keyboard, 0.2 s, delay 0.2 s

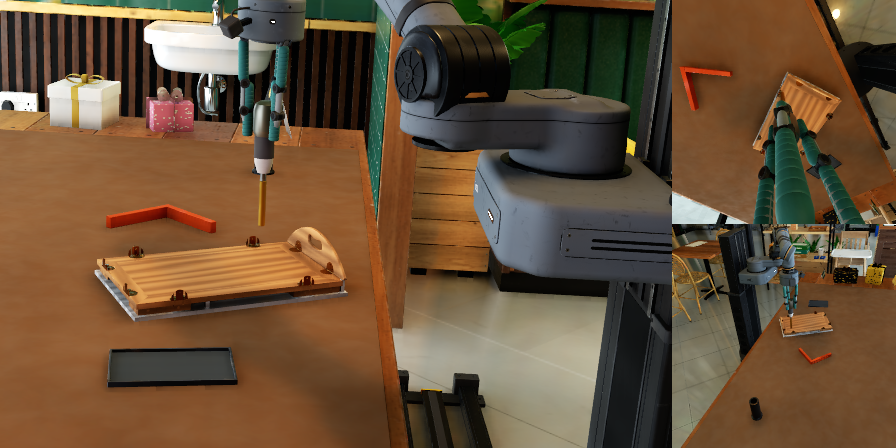R -90 316 1599, -2 100 3, 100 1 9, 37. Base. Camera 528, 2 28 96, 100 -6 0

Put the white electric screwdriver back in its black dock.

> x17
